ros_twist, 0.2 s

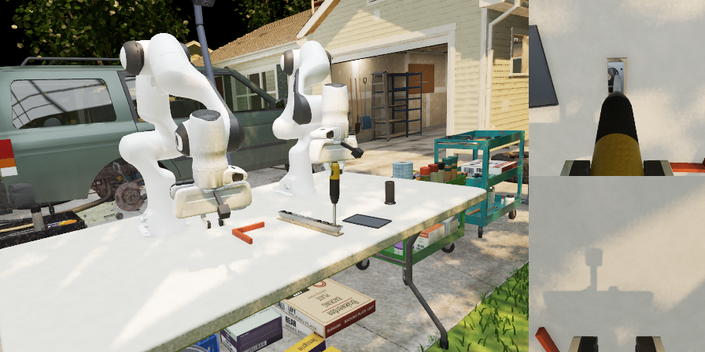R 570 -432 160, -13 4 -99, -26 -97 -1, 24. L 568 38 215, 0 -7 -100, 0 -100 7, 33. Camera 1389 -882 447, -78 60 -19, 62 78 -8

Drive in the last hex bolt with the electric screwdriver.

right_twist: {linear: {x: 0.000, y: 0.000, z: 0.000}, angular: {x: 0.00, y: 0.00, z: 0.00}}
right_gripper: {position: 0.024}
left_twist: {linear: {x: 0.002, y: 0.000, z: -0.003}, angular: {x: 0.00, y: 0.00, z: 0.00}}
left_gripper: {position: 0.000}
